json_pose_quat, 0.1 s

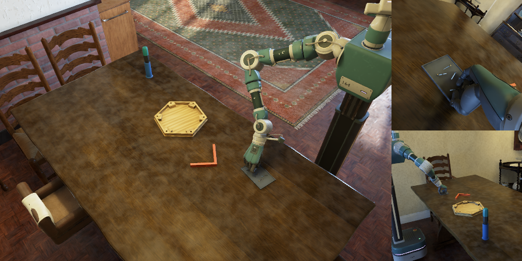R 439 -169 760, -3 11 -99, 97 23 0, 5, tips 18 33 106, 18 61 108, 7 44 74, -10 40 66, -21 39 60. Base. Camera 1261 322 2011, -46 -52 -72, -73 68 -2
{"arm": {"position": [0.439, -0.169, 0.760], "rotation": [0.048, -0.621, -0.782, -0.035], "gripper": 0.005, "thumb": [0.018, 0.033, 0.106], "index": [0.018, 0.061, 0.108], "middle": [0.007, 0.044, 0.074], "ring": [-0.010, 0.040, 0.066], "little": [-0.021, 0.039, 0.060]}, "base": [0.000, 0.000, 0.000]}

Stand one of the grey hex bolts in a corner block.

{"arm": {"position": [0.439, -0.169, 0.758], "rotation": [0.048, -0.621, -0.781, -0.035], "thumb": [0.018, 0.032, 0.106], "index": [0.018, 0.061, 0.107], "little": [-0.021, 0.040, 0.060]}}
